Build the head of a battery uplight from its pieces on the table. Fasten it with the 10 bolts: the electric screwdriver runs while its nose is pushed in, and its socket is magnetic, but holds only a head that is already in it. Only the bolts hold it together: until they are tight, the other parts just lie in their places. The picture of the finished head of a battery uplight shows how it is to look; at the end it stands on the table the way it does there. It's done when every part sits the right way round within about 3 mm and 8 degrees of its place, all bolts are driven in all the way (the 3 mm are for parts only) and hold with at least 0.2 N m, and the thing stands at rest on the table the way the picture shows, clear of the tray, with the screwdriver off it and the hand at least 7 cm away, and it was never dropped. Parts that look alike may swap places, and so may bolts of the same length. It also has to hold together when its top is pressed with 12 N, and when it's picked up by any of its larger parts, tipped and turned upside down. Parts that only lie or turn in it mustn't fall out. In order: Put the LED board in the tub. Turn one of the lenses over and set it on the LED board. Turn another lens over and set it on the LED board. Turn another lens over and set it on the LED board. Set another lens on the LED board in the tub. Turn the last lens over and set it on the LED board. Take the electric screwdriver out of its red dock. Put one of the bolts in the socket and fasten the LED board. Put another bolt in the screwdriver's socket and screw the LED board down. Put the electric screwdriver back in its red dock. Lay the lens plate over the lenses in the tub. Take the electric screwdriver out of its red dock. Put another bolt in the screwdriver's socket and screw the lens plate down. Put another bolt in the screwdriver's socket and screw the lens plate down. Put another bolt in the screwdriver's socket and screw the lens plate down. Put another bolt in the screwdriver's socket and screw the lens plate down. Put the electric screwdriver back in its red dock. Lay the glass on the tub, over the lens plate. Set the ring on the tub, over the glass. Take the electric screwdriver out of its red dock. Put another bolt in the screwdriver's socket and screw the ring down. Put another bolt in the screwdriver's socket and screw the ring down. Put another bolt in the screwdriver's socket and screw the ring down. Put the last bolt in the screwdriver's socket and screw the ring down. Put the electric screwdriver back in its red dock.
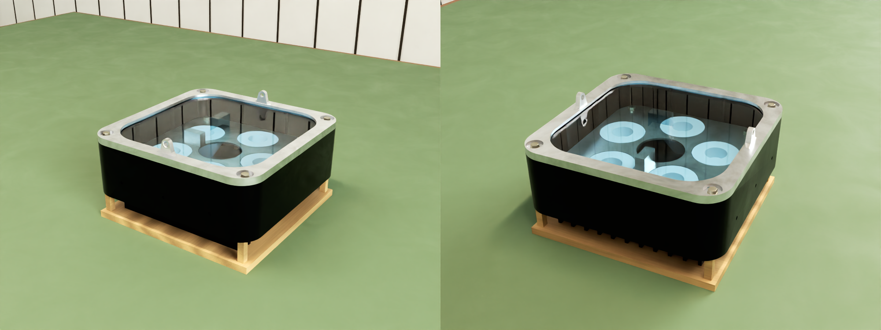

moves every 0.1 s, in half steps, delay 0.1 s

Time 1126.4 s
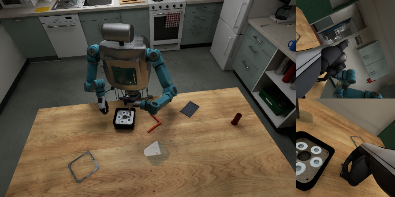C548 R411757449520598499483503401000t518542606i519553607m507545563e369753514 L449701444442467575580492559000t565404579i521469570m505469561e536741482

B499470459
B500477469
B500484479
B500492488
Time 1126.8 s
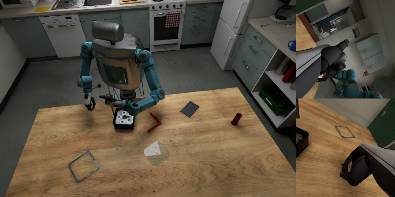C548 R386757458520598497472503404000t518542606i519553607m507545563e350753528 L423701448451468581587491549000t565404579i521469570m505469561e512741474

hold
hold
hold
Rt504516489
